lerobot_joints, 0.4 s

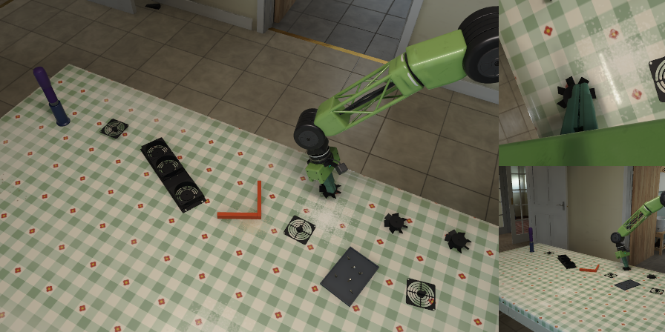R joints -2 59 78 13 66 21, 931 86 23, -38 19 -90, 44 90 0, 0. Torso joints 605. Base. Camera 1063 865 1084, 10 -62 -78, -99 -16 0
{"j1.pos": -2.4, "j2.pos": 58.7, "j3.pos": 77.9, "j4.pos": 12.7, "j5.pos": 66.3, "j6.pos": 20.9, "grip.pos": 0, "t1.pos": 605.0, "forward.pos": 0.0, "left.pos": 0.0, "turn_left.pos": 0.0}

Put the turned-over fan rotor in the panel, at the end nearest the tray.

{"j1.pos": -1.9, "j2.pos": 57.7, "j3.pos": 78.0, "j4.pos": 13.2, "j5.pos": 66.9, "j6.pos": 22.2, "grip.pos": 0, "t1.pos": 605.0, "forward.pos": 0.0, "left.pos": 0.0, "turn_left.pos": 0.0}
